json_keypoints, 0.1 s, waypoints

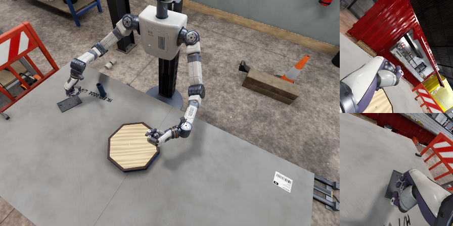R 612 -398 75, 10 15 -98, 82 -57 0, 4, tips 18 33 107, 18 61 108, 7 43 74, -10 40 66, -22 39 60. L 751 217 250, 13 -99 5, -98 -14 -15, 0, tips 37 -65 102, 20 -35 72, 6 -33 72, -9 -29 69, -21 -28 67. Base. Camera 1071 446 1048, -51 -17 -84, -38 92 5
{"right": {"points": [600.2, -415.5, 193.5, 602.0, -390.9, 75.4, 621.7, -404.6, 75.3], "thumb": [17.6, 33.5, 106.8], "index": [18.0, 61.5, 107.9], "middle": [6.7, 43.3, 73.7], "ring": [-9.7, 40.3, 65.8], "little": [-21.6, 39.0, 59.9]}, "left": {"points": [734.8, 335.6, 243.2, 740.9, 215.5, 248.3, 760.5, 218.2, 251.2], "thumb": [36.6, -64.9, 102.5], "index": [19.6, -34.8, 72.2], "middle": [5.6, -33.3, 72.0], "ring": [-8.9, -28.9, 68.9], "little": [-20.8, -27.9, 66.9]}, "base": [0.0, 0.0, 0.000]}

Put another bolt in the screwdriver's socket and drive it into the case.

{"right": {"points": [599.6, -426.9, 182.6, 604.9, -403.8, 64.4, 622.1, -420.8, 64.3], "thumb": [17.6, 33.5, 106.9], "index": [18.0, 61.3, 107.9], "middle": [6.6, 43.4, 73.8], "ring": [-9.6, 40.3, 65.9], "little": [-21.5, 39.0, 60.0]}, "left": {"points": [735.7, 336.2, 245.5, 740.3, 216.0, 249.5, 759.9, 218.5, 252.5], "thumb": [33.4, -74.3, 97.1], "index": [21.6, -42.8, 55.2], "middle": [5.5, -45.2, 55.9], "ring": [-9.9, -40.9, 53.6], "little": [-22.8, -40.8, 45.2]}, "base": [0.0, -0.2, 0.000]}
